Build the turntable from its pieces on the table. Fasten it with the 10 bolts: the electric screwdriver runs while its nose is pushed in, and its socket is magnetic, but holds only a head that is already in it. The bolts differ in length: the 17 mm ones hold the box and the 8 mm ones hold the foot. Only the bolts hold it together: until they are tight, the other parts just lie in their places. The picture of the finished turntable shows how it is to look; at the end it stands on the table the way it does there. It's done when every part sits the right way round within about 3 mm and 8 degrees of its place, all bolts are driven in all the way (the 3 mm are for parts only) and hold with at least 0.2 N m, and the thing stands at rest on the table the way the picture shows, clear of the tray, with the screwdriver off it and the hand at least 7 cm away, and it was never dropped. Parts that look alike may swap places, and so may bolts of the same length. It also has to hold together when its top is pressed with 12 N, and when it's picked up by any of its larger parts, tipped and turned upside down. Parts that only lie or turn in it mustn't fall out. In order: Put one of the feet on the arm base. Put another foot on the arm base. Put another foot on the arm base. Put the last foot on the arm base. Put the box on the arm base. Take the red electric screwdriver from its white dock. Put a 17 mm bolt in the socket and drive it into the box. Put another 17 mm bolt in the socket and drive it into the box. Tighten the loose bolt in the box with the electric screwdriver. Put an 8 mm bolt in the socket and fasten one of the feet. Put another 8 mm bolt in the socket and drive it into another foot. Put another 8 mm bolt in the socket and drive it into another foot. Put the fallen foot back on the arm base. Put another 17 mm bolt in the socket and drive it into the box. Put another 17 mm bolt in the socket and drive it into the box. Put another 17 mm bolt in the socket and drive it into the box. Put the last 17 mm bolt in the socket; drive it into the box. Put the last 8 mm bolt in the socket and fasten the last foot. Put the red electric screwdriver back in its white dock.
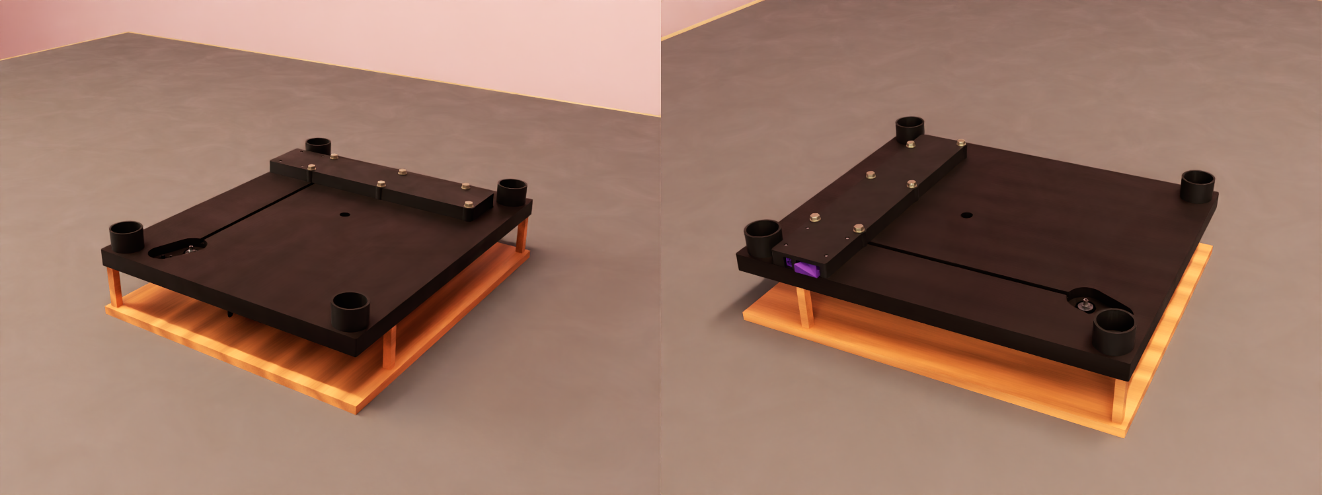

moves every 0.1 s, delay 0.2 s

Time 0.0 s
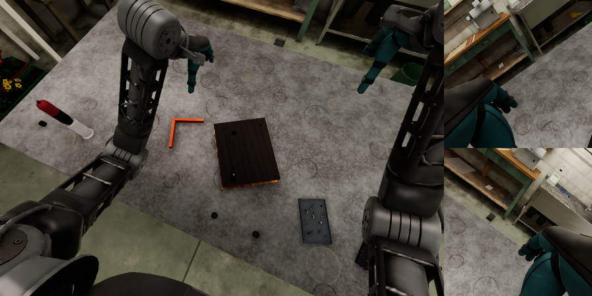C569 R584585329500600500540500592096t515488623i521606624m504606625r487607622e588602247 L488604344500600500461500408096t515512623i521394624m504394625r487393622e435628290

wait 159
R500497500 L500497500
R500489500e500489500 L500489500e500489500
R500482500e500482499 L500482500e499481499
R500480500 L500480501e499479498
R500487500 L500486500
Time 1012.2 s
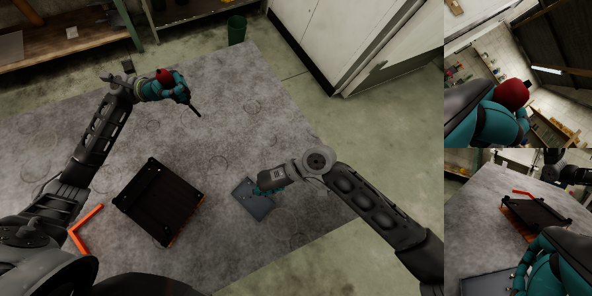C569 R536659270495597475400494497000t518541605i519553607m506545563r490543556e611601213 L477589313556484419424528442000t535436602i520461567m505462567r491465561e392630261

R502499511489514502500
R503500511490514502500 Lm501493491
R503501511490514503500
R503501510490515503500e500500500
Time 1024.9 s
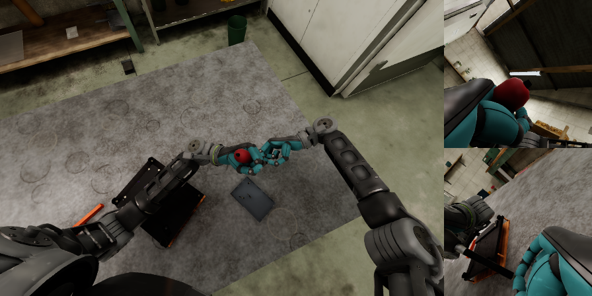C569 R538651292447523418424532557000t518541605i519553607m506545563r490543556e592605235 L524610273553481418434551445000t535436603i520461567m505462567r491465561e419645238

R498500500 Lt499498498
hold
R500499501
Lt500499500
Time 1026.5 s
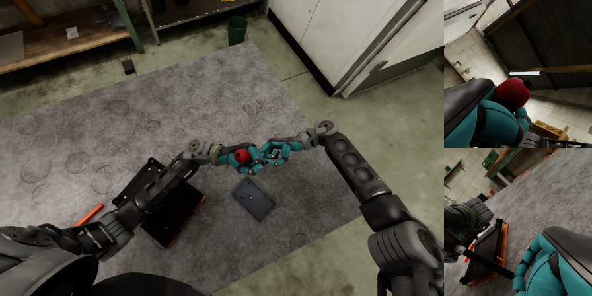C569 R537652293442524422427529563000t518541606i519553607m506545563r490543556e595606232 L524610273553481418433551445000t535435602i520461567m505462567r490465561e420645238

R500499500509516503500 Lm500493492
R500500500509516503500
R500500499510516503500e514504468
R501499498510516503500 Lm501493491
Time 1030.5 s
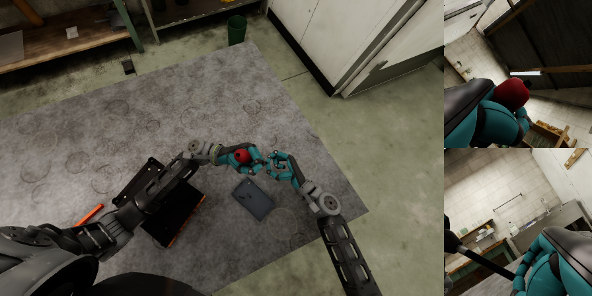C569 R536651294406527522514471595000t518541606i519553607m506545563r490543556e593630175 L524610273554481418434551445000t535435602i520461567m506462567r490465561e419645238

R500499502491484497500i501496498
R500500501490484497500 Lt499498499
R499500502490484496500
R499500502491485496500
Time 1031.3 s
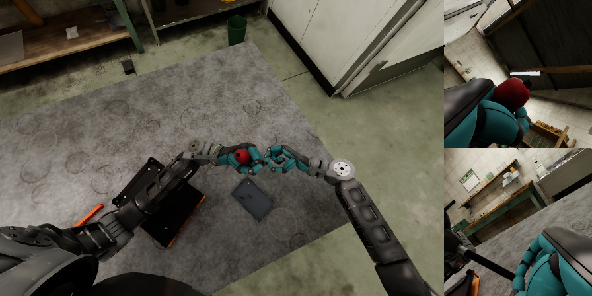C569 R536651293411534469467499594000t518541606i519553607m506545563r490543556e603619199 L524610273553481418433551445000t535435602i520461567m505462567r490465561e419645238

R499500501491484496500
R499500501490484497500 Lm501493491
R499500501490484497500
R499501501491484497500 Lt499497499
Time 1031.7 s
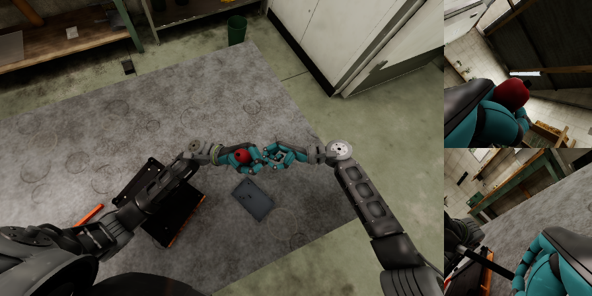C569 R537652293423532444446514583000t518541606i519553607m506545563r490543556e601615213 L524610273553481418433551445000t534435602i520461567m505462567r490465561e420645238

R499501501491484497500
R499500501491485497500
R499499501495491497500t501507496 Lt500499499
hold
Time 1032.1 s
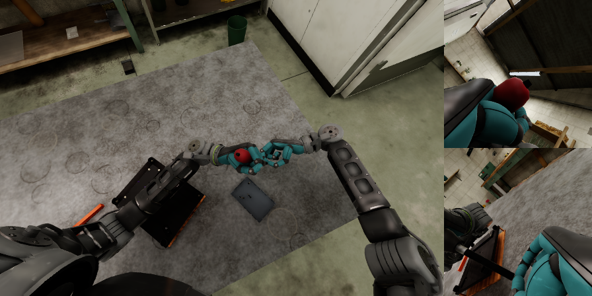C569 R537652292440525424429527565000t519541606i519553607m506545563r490543556e593612228 L524610273553481417433551445000t534435602i520461567m506462567r490465561e420645238

R501500499500499500500
R500500499 Lm500493491
R499500500500500500500
hold
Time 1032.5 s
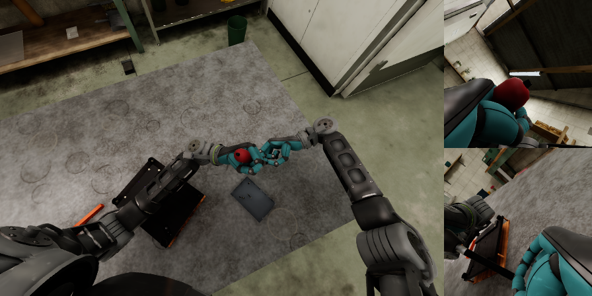C569 R538651292447523418424532557000t519541606i519553607m506545563r490543556e590610233 L524610273553481417433551445000t535435602i520461567m506462567r490465561e420645238

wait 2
Li502492490
Lm499493491
R501500500 Lt499498499
R501501500 Lt499499500i501492490
R501502500
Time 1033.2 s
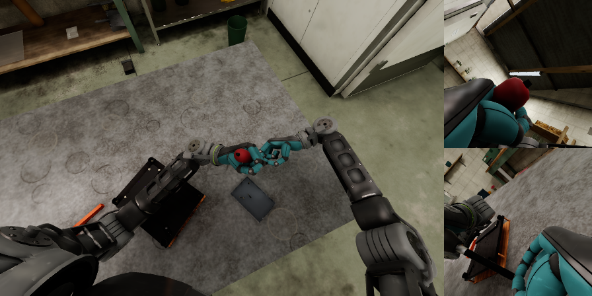C569 R538651292447523418424532557000t519541606i519553607m506545563r490543556e590610233 L524610273553481418433551445000t535435602i521461567m505462567r490465561e420645238

R501502500
R501502500 Lr499493493
hold
Lt500498499m500493491
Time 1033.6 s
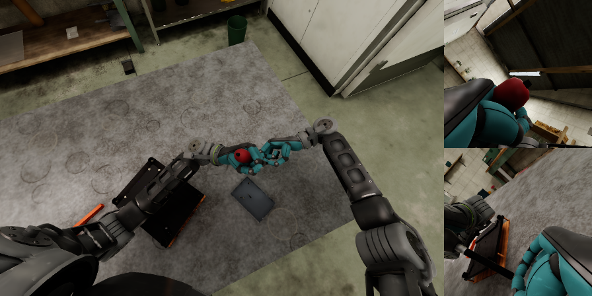C569 R538652292447523418424532557000t519541606i519553607m506545563r490543556e590610233 L524611273553480417433551445000t535436603i520461567m505462567r490465561e420645238

hold
Lt499498498
Lm501493492
Lt499498498
hold
Li501492490r500492494
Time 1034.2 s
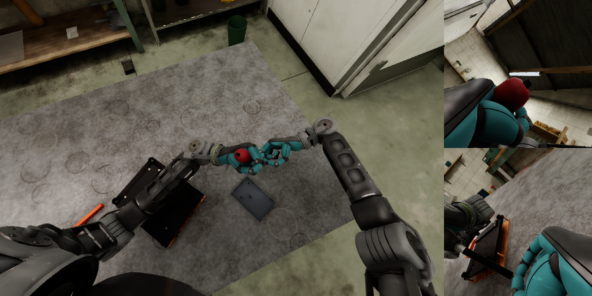C569 R538652292447523418424532557000t519541606i519553607m506545563r490543556e590610233 L524610273553480417433551445000t535435602i520461567m505462567r490466560e420645238

Lt499498499
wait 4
Rt500506495 Lt499497499
Lm500493491
hold
Lt499499499r499492495
hold
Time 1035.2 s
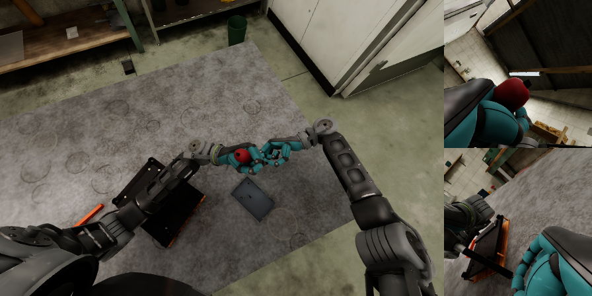C569 R538652292447523418424532557000t519541606i519553607m506545563r490543556e590610233 L524610273553480417433551445000t535435602i520461567m506462567r491465561e420645238

Lm499493491
Lt500499499r499492494
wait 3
Lt499498499
Lm500493491
Rt499507495
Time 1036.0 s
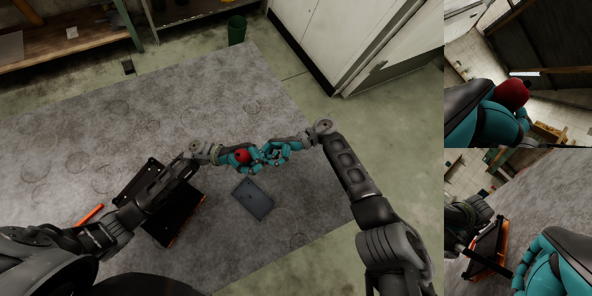C569 R538652292447523418425532557000t519541606i519553607m506545563r490543556e590610233 L524610273553480417433551445000t535436602i520461567m505462567r490465561e420645238

hold
Lm501493491
hold
hold
Lt499497498
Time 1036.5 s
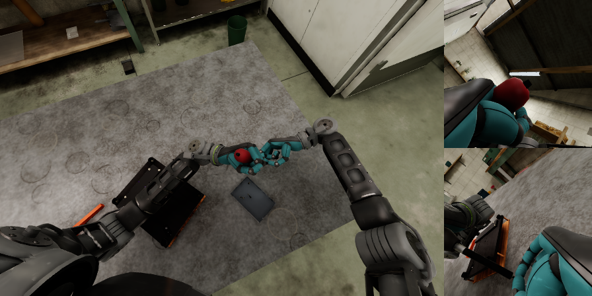C569 R538652292447523418424532557000t518541606i519553607m506545563r490543556e590610233 L524610273553480417433551445000t535435602i520461567m506462567r490465561e420645238

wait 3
Lt498497498
hold
hold
Lt500499500r500492493
Lm500493491
hold
Lt500499499
Rt500504497i500498499
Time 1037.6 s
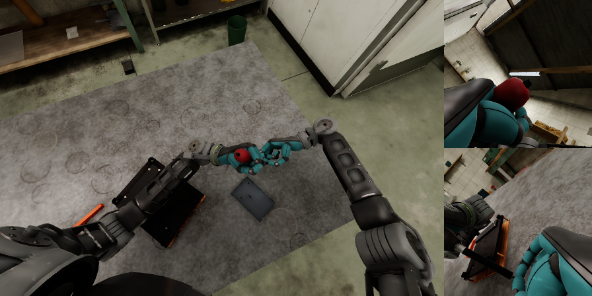C569 R538652292447523418424532557000t518541606i519553607m506545563r490543556e590610233 L524610273553480417433551445000t535436603i520461567m506462567r491465561e420645238

Rt500501500i500499500
Rt500498500i500502500 Lt499498499
Rt500496500i500504500 Lm499493491r499492494
R500500500t500492500i499509500m500500502r500499501 Lt499498498
Rt500492501m500499506r500498505
R500500500m500498507r500499505
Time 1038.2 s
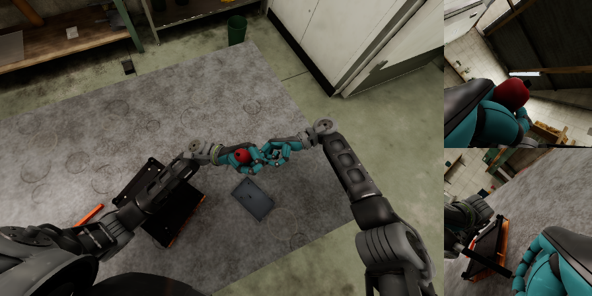C569 R538652292447523418425532557000t518539606i519555607m506545563r490543556e590610233 L524610273553480417433551445000t535435602i520461567m505462567r491465561e420645238

Rt499498500m500499507r500499506 Lt499498499
Rm500500505r500499505
Rm500501504 Lm500493491
R501500501 L500499500
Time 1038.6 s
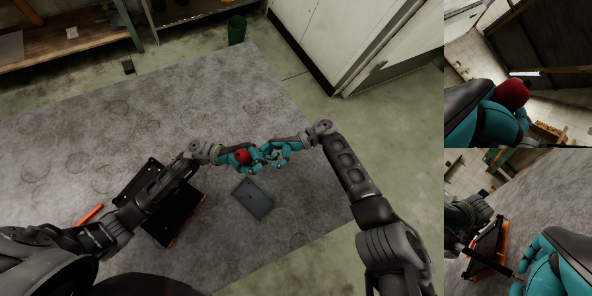C569 R538652292447523418424532557006t518531606i518562607m506543570r490541562e590610233 L524610273553481417434551445000t535435601i520461567m505462567r490465561e420645238

R502500503r500500501 L498496500
R503498507 L496493500t498498499i500492490m501493491
R506496512 L494491499e492499502
R503497512502502500500 L491491498501500501500
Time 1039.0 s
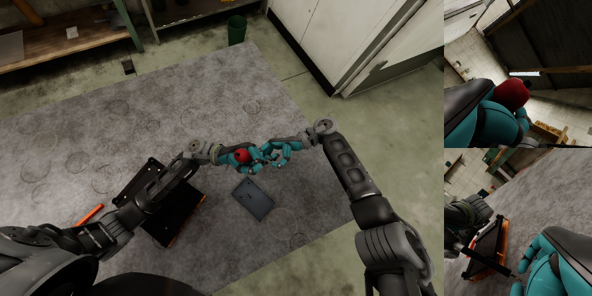C569 R539652292447523418424532557007t517532606i518563607m506544574r490540565e589610233 L523610273553481417434551445000t535435602i520461567m505462567r490465561e419645238

R492500506505505498500 L485494497500499503500i501492490
R478504498508508497500e517506480 L476498496499499505500t499497498
R464505494510510496500 L466501495498499506500
R456505494510510496500 L459500496498498507500t500497498
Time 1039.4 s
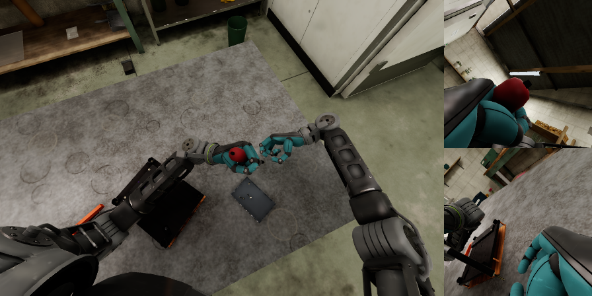C569 R538651297445526421427531561007t517532606i518563607m506544574r490541566e588609235 L519606272554482418433550445000t534435602i520461567m506462567r490465561e414644238

R453504494509510496500 L455500497498498508500
R452503492509510495500 L455501497498499508500i502492490
R452502490509510494500e506505486 L457502496497499508500
R453501490509510494500 L457503496497499508500
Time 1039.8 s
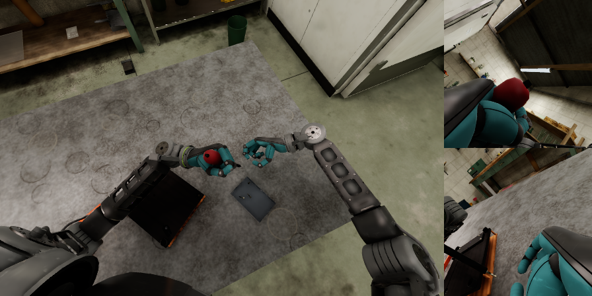C569 R521654295437540434438525574007t517532606i518563607m506544574r490541566e594613225 L503607271558485420430540441000t534435602i520461567m506462567r490465561e398639231

R451500490509510494500 L456503495498499508500t499498499m500493491
R449500490508510494500 L456502495498499507500t500499500e467471477
R449499488508509494500 L457501494497499507500
R449497487508509493500 L458501495497499508500
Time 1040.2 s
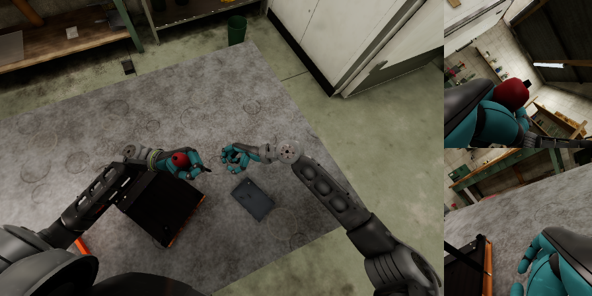C569 R500656291433554449452520585007t517532606i518563607m506544574r490541566e595615221 L484608269562488422427529438000t535435602i520461567m506462567r490465561e382629222

R449496485507510493500 L458501495497499508500t499499499
R448496484507510492500 L457501495498499508500m499493491e494481469
R448497482507510492500 L456503496498499508500i501492490e507492467
R449497481507510492500 L457504497497498507500e514500470
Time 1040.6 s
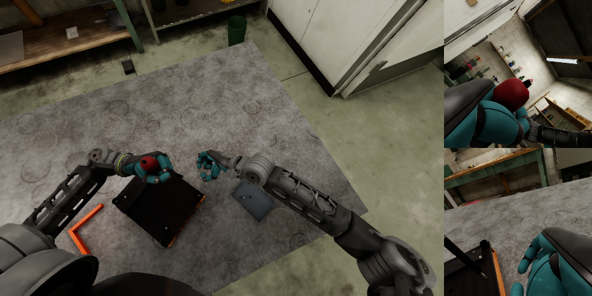C569 R478655286433566465465514593007t517532606i518563607m506544574r490541566e591616225 L466609267565492424426517435000t535435603i520461567m506462567r490465561e371616211

R450498484506510491500 L459504498497498507500e516504475
R455501487506510491500 L464506498498499507500t499498499e518507482
R467508490506510491500 L474511499498500505500e516508490
R481512490505510491500 L486516499499500503500m500493491
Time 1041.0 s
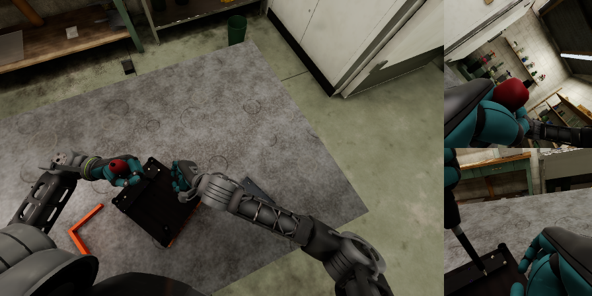C569 R456654279438576481480508598007t517532606i518563607m506544574r490541566e574627227 L448610265568496427427506432000t535436602i520461567m505462567r490465561e376614198

R491511491505510490500 L495516499t499498498
R496506493504508492500 L498511500
R498502497502504496500 L499505501m501493491
hold
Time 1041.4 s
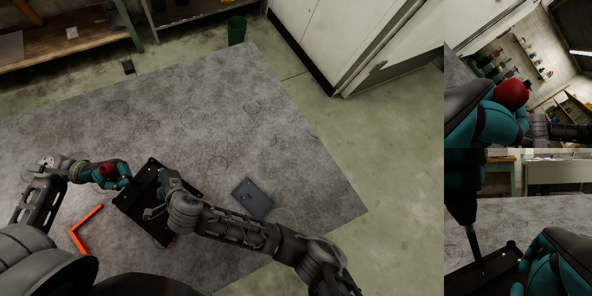C569 R446658275447585496496502600007t517532606i518563607m506544574r490541566e559633225 L441616264568498427427501432000t535435602i520461567m505462567r490465561e380616194

hold
Lt498498499
hold
Lr500492494
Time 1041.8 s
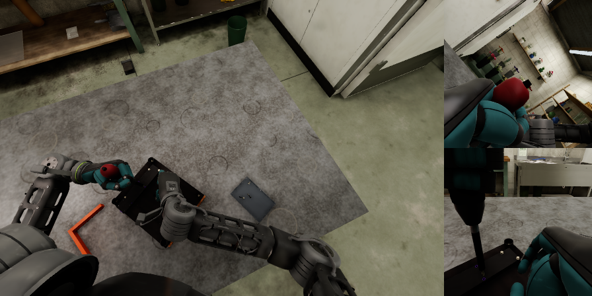C569 R446659275450587500499500600007t517532606i518563607m506544574r490541566e557634224 L441618264568498427427501432000t535435601i520461567m506462567r490465561e380617194

hold
Lt499497499
hold
Lt500499500
hold
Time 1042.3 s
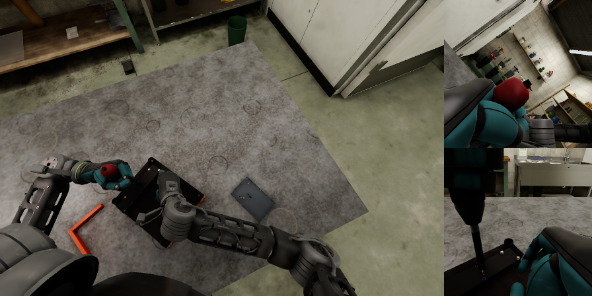C569 R446659275450587499499500600007t517532606i518563607m506544574r490541566e557634224 L441618264568498427427501432000t534435602i520461567m506462567r491465561e380617195

Lm500493491r499492494
hold
Li500492490
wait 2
Lt500498498i501492490m499494491
hold
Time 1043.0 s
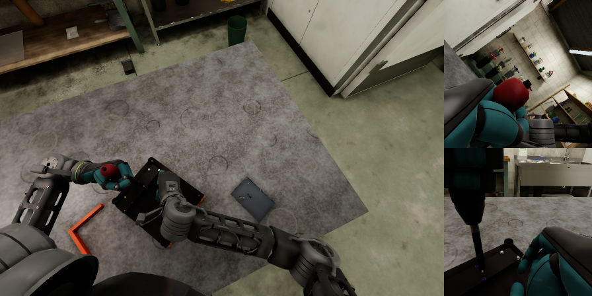C569 R446659275450587499499500600007t517532606i518563607m506544574r490541566e557634224 L441618264568498427427501432000t535435603i520461567m506462567r490465561e380617195

hold
Lt499498499
hold
Lm500493491
hold
Lm501493491
hold
Li502492490
hold
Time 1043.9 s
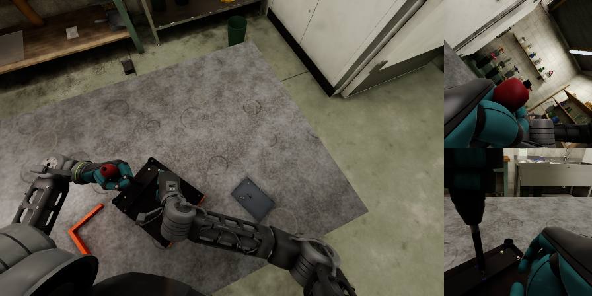C569 R446659275450587499499500600007t517532606i518563607m506544574r490541566e557634224 L441618264568498427427501432000t535435602i520461567m505462567r490465561e380617195

hold
hold
Lt499499499r499493493
hold
Lt500499500i501492490
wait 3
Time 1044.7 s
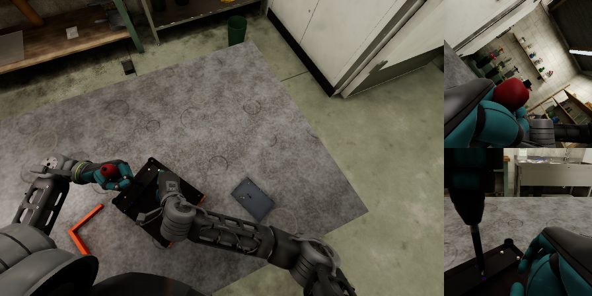C569 R446659275450587499499500600007t517532606i518563607m506544574r490541566e557634224 L441618264568498427427501432000t535436602i520461567m506462567r490465561e380617195

Lt499498498
Lr500492494
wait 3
Lt498498499
Lm499493491
hold
hold
L500500500
L500501500t499497499i501492490
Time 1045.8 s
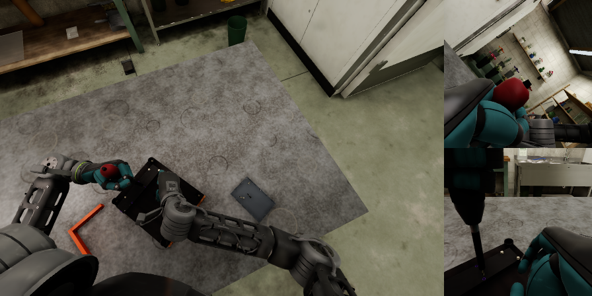C569 R446659275450587499499500600007t517532606i518563607m506544574r490541566e557634224 L441618264568498427427501432000t534435602i520461567m505462567r491465561e380617195

L500503500
L500504500m500493491
L500504500t499497498r499492494
L500503501
L500503501m501493491
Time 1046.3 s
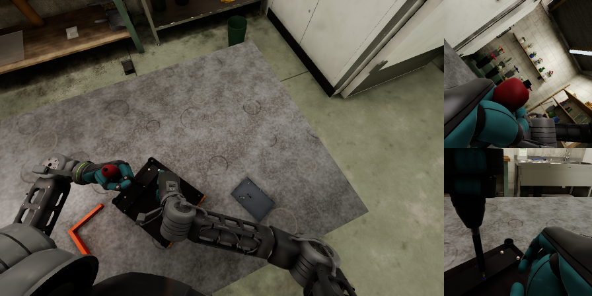C569 R446659275450587499499500600007t517532606i518563607m506544574r490541566e557634224 L441619264568498427427501432000t534435603i520461567m505462567r491465561e380617195

Lt499497497
L500501500
L500501500
hold
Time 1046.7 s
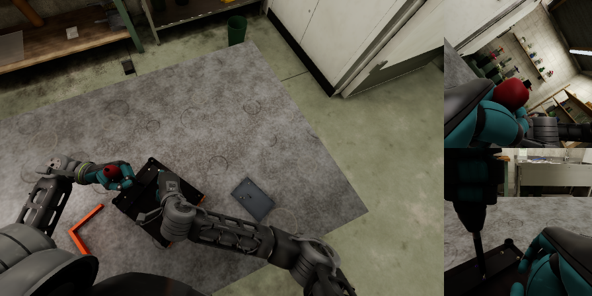C569 R446659275450587499499500600007t517532606i518563607m506544574r490541566e557634224 L441620265568498427427501432000t534435602i520461567m506462567r490465561e381617195

L500499500
hold
hold
hold
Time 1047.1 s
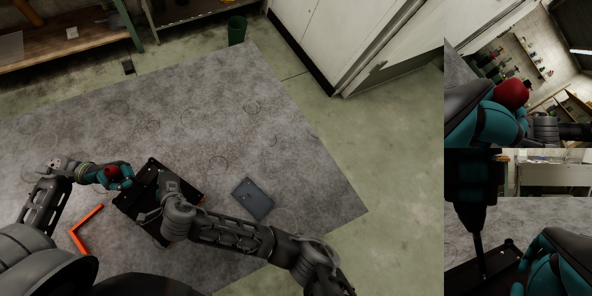C569 R446659275450587499499500600007t517532606i518563607m506544574r490541566e557634224 L441620264568498427427501432000t534435601i520461567m506462567r490465561e381617195

hold
hold
Lt500498499m500494491
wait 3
L500500499r499493493
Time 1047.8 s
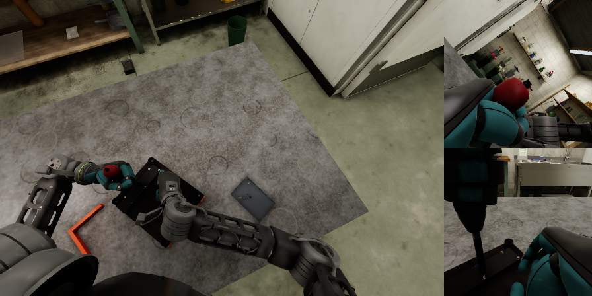C569 R446659275450587499499500600007t517532606i518563607m506544574r490541566e557634224 L441620264568498427427501432000t535435602i520461567m506462567r490465561e381617195

Lt499497499
L500500499m499493491
L499500500
hold
L499500502i501492489
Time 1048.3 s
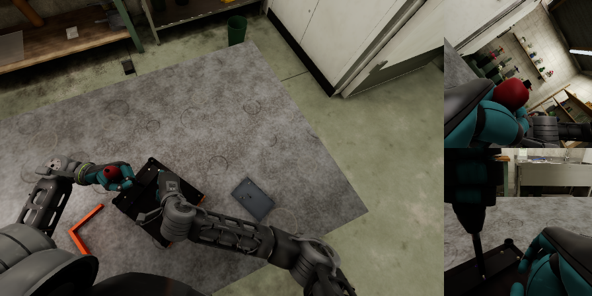C569 R446659275450587499499500600007t517532606i518563607m506544574r490541566e557634224 L441621264568498427427501432000t535435602i520461567m505462567r490465561e381617194

L500500502t498497498r500492494
L502500501m500493491
L502501500
L501501499t499497497
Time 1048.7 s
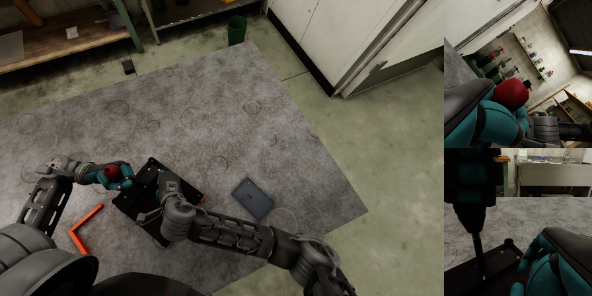C569 R446659275450587499499500600007t517532606i518563607m506544574r490541566e557634224 L441621265568497427427501432000t534435603i520461567m505462567r490465561e381617195

L500500499m501493491
L499500499
hold
L499500501
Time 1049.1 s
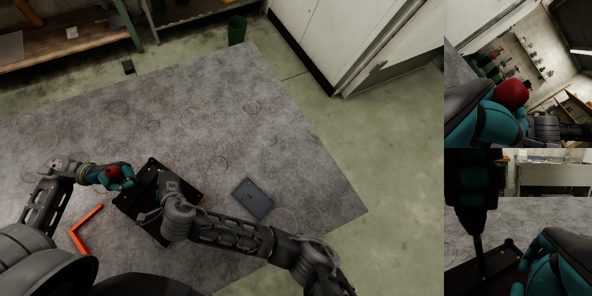C569 R446659275450587499499500600007t517532606i518563607m506544574r490541566e557634224 L441621264568498427427501432000t534435601i520461567m505462567r491465561e381617195

hold
L500500501
hold
L500500500
L500500500
